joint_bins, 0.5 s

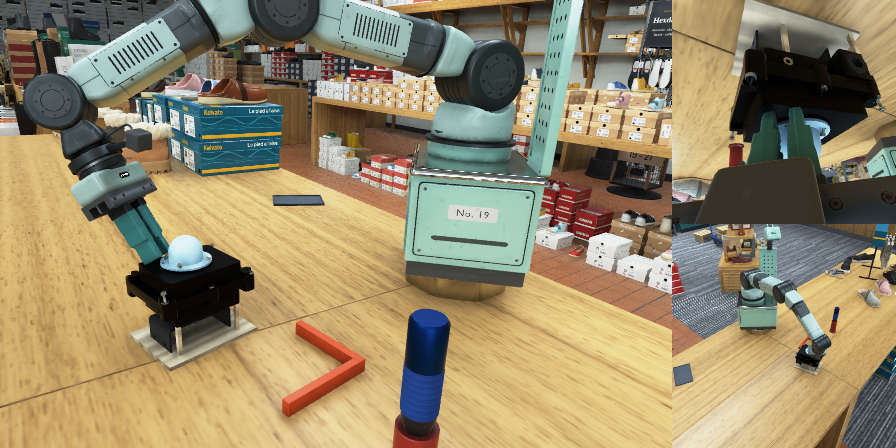R joints -30 71 5 51 14 85 30, 438 320 134, -53 3 -85, -3 -100 -1, 11. Camera 81 870 389, 17 -93 -32, -98 -19 4

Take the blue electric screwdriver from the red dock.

128 125 128 124 128 135 129 41
